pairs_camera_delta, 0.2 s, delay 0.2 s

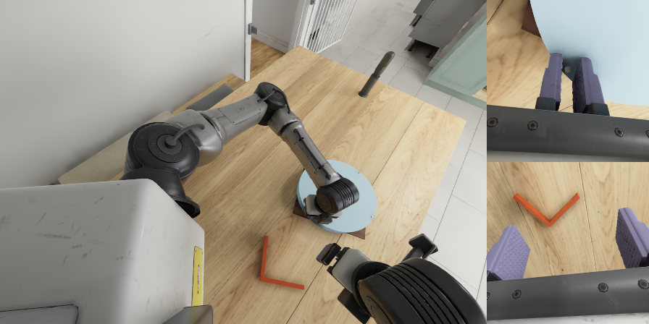R 199 215 352, 12 38 92, 70 62 -35, 94. L 235 170 619, 0 50 87, 100 7 -3, 15. Base. Camera 686, 0 -50 -87

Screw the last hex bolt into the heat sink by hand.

R: position x=+0 y=+0 z=+0 | L: grip=-15 | base forward=+0 left=+0 turn_left=+0.0
